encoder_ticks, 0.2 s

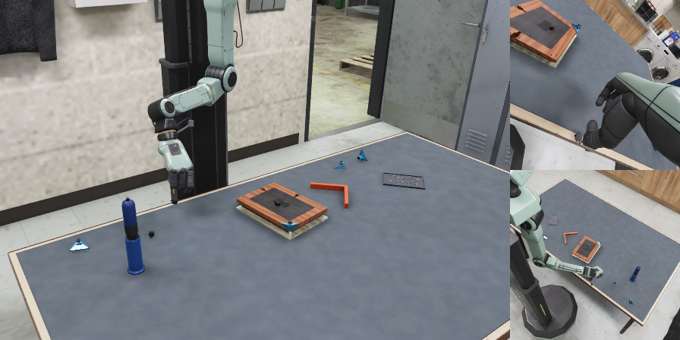R joints 65 -7 98 28 -74 -64, 324 -298 72, -8 -3 -100, 99 -9 -8, 22, tips 22 26 129, 23 83 131, 8 52 89, -13 49 80. Torso joints 794. Base. Camera 1615 -898 836, -74 51 -44, 56 83 1
2787,1971,3167,2365,1201,1319,22,22,26,129,23,83,131,8,52,89,-13,49,80,794,0,0,2048

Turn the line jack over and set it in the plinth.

2831,1992,3131,2427,1150,1191,18,22,29,128,23,80,130,8,52,87,-13,49,78,794,0,0,2048
